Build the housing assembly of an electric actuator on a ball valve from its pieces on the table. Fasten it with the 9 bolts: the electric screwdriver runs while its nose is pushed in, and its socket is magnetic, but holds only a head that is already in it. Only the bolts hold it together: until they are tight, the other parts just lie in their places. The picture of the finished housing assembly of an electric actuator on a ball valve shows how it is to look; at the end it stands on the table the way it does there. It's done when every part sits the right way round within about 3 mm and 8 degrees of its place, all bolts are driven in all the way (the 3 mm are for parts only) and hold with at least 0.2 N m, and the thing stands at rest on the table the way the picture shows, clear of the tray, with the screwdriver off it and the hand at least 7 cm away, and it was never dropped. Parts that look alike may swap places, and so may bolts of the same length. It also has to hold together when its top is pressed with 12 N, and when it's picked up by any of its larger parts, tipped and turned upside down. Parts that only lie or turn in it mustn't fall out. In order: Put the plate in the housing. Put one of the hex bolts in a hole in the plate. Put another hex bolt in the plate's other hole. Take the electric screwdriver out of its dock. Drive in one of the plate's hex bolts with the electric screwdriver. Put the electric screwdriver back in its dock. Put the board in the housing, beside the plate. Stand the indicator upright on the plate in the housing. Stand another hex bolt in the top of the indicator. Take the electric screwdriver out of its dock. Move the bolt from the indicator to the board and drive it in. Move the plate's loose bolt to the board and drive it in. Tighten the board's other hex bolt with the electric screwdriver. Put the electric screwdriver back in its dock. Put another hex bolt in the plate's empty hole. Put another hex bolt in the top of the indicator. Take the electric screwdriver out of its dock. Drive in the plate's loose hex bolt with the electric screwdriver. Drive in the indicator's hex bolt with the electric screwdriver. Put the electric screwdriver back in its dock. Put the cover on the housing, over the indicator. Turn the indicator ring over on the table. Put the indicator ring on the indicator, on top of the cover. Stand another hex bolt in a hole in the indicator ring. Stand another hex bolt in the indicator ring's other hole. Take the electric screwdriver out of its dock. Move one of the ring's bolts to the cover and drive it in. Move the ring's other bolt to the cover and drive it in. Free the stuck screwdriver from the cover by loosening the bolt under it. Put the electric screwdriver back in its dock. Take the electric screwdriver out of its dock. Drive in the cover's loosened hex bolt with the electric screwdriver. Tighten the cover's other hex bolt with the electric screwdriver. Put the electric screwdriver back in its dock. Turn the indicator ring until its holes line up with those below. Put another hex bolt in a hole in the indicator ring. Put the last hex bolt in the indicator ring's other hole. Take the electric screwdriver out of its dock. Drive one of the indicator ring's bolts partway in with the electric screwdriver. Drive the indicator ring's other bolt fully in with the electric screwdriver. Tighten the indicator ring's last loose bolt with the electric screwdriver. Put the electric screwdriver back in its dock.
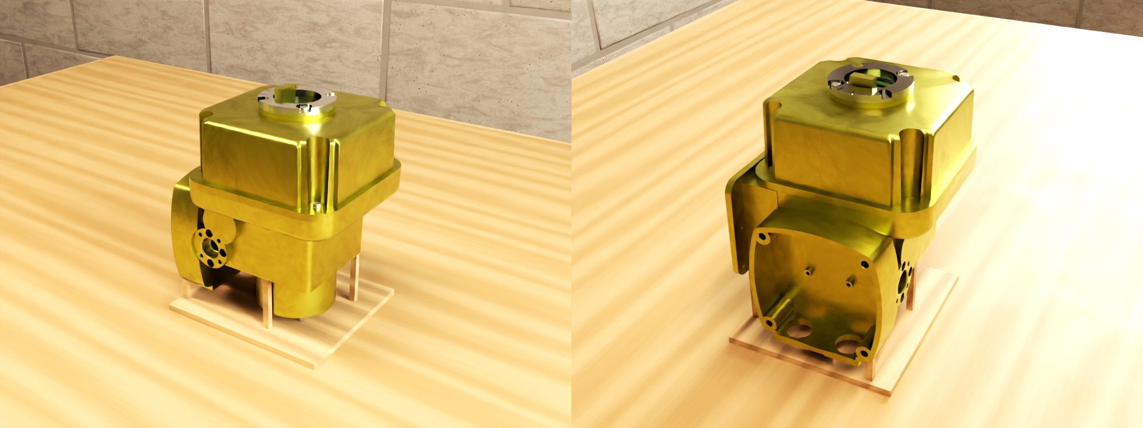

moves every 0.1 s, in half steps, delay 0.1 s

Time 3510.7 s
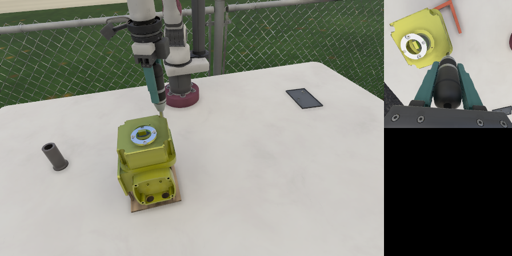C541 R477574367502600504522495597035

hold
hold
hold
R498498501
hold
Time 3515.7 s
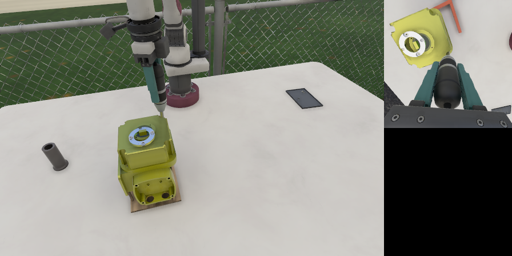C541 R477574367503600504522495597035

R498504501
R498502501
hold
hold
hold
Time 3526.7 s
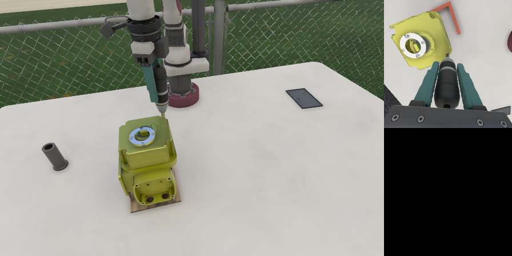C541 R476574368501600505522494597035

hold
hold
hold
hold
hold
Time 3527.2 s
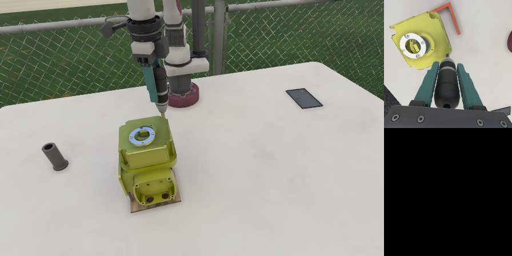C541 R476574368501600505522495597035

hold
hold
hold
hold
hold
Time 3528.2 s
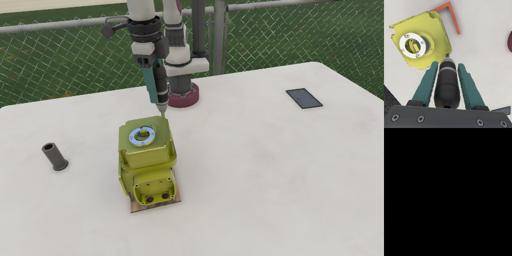C541 R476574368501600505522494597050

R500498500
hold
hold
hold
hold
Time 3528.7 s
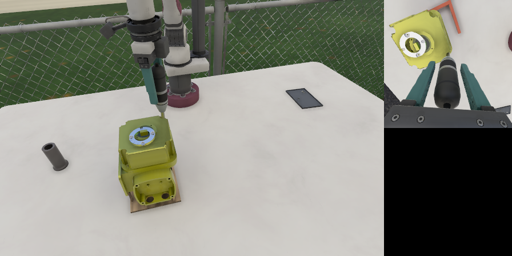C541 R476574368502600505522495597050

hold
hold
hold
hold
hold
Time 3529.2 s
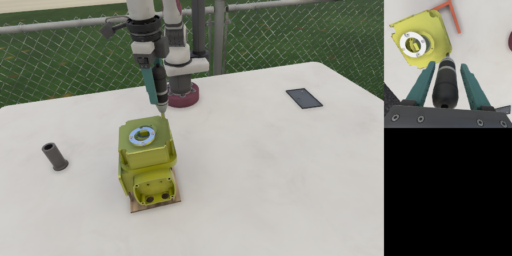C541 R476574368502600505522495597050

hold
hold
hold
hold
hold
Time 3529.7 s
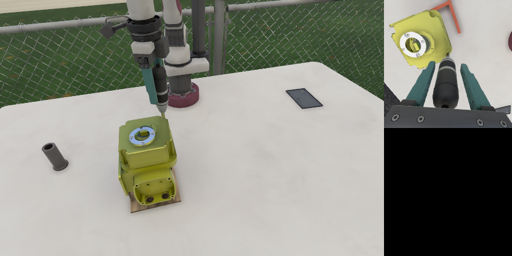C541 R476574368502600505522495597050

hold
hold
hold
hold
hold
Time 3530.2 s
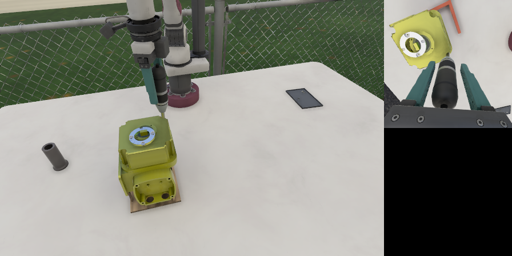C541 R476574368502600505522495597050

hold
hold
hold
hold
hold
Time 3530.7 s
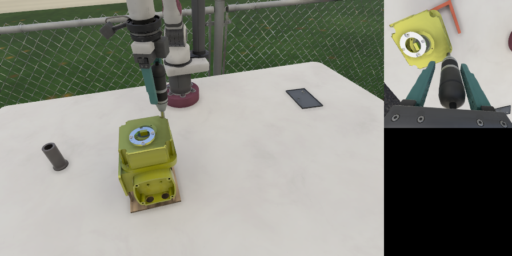C541 R476574368502600505522495597050

hold
hold
hold
hold
hold
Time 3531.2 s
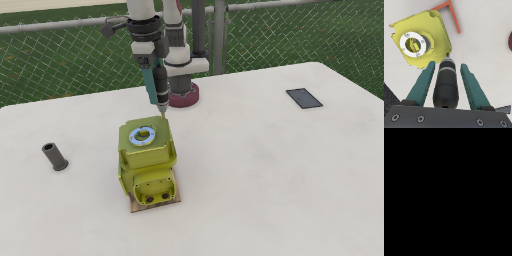C541 R476574368502600505522495597050

hold
hold
hold
hold
hold
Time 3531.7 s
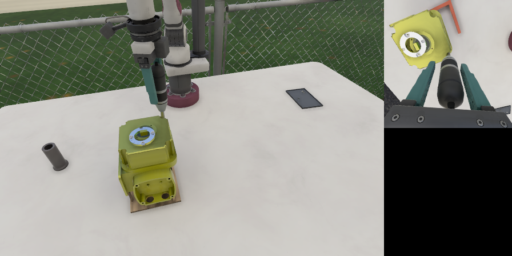C541 R476574368502600505522495597050

hold
hold
hold
hold
hold
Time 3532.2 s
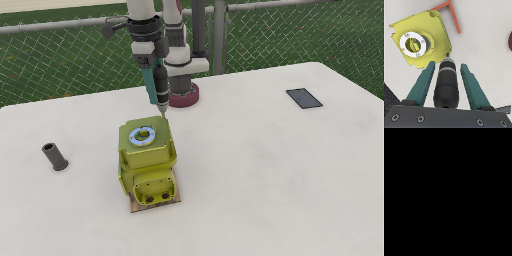C541 R476574368502600505522495597050

hold
hold
hold
hold
hold
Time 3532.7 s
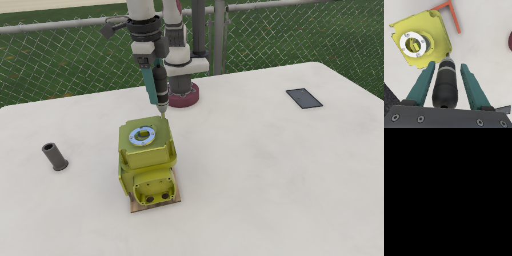C541 R476574368502600505522495597050

hold
hold
hold
hold
hold
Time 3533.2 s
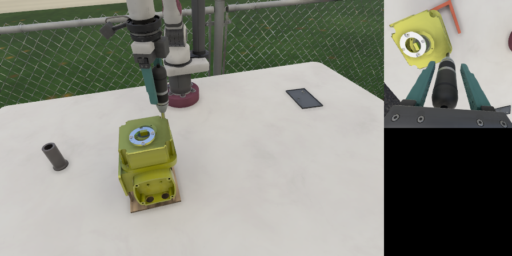C541 R476574368502600505522495597050

R500502500501496502505
R504508500504482507500
R509512500506468511500
R508510498504460507500
R504504498503460501497
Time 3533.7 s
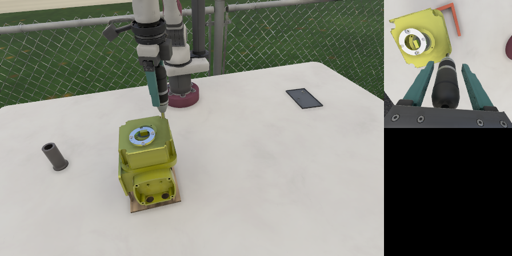C541 R478576368496600507507493600055

R500502500503460496500
R500500500503464496500
R500500500502478499500
R500500500500492500500
hold
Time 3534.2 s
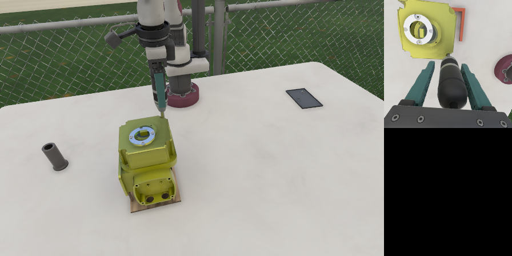C541 R478576368495600508479491597052

hold
hold
hold
hold
hold
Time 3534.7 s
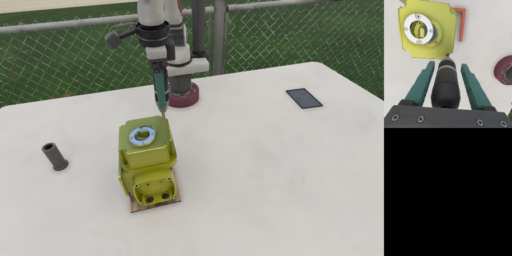C541 R478576368496600507479492597052

hold
hold
hold
hold
hold
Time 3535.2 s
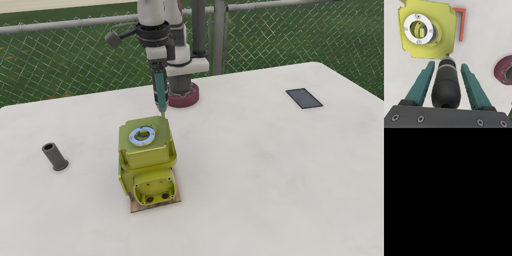C541 R478576368496600507479492597052

hold
hold
R499500503497500499500
R497502504495500498460
R496502505495500498460
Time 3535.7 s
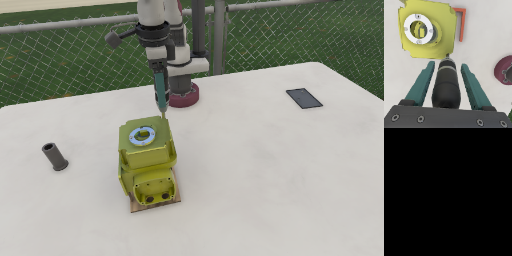C541 R478576368496600506479493597052

R498500501496500497460
R500500500497500499460
hold
hold
hold
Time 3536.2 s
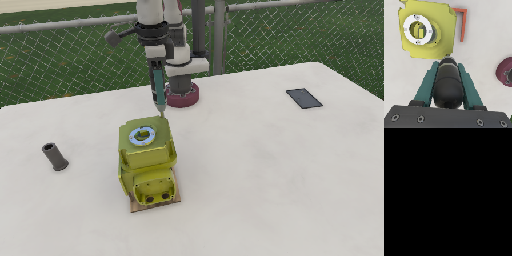C541 R477576368496600504479495598036

hold
hold
hold
hold
hold
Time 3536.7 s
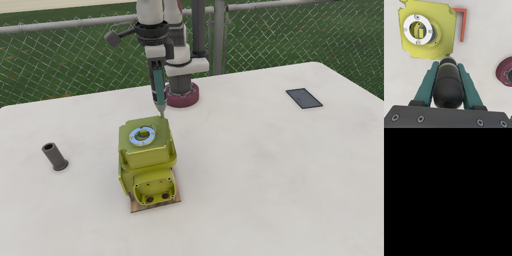C541 R477576368496600504479495598036

hold
hold
hold
hold
hold
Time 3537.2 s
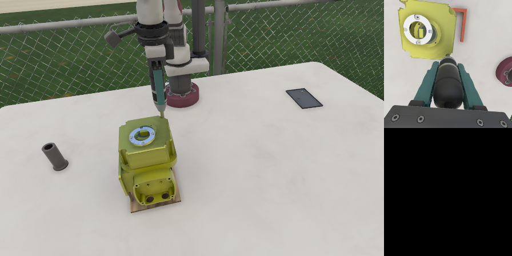C541 R477576368496600504479495598036

hold
hold
hold
hold
R500500500
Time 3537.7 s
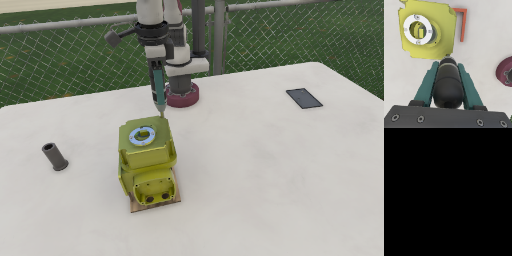C541 R477576368496600504479495598036

hold
R499500503
R499500503495500498500
R500500504
hold
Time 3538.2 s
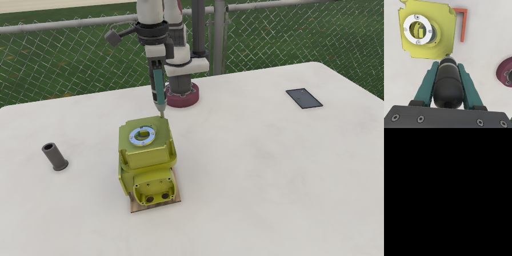C541 R477576369497600502479497598036

hold
hold
hold
hold
hold
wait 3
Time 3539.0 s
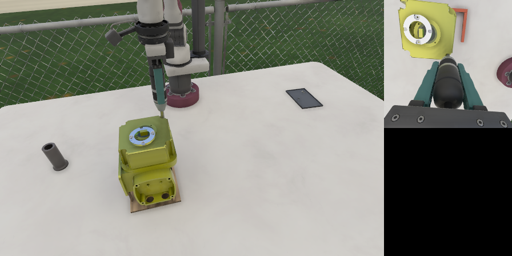C541 R477576369496600502479497598036

hold
hold
hold
R498500501497500499500
R499498503496500497500
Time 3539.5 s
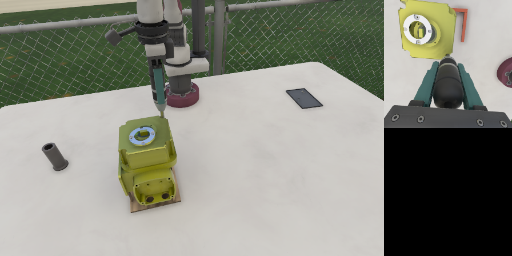C541 R477576369497600502479497598036

R499498503495500498500
hold
hold
hold
hold
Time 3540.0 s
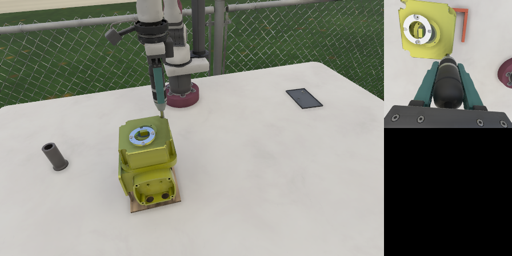C541 R477576370497600501479499598036

hold
hold
hold
hold
hold
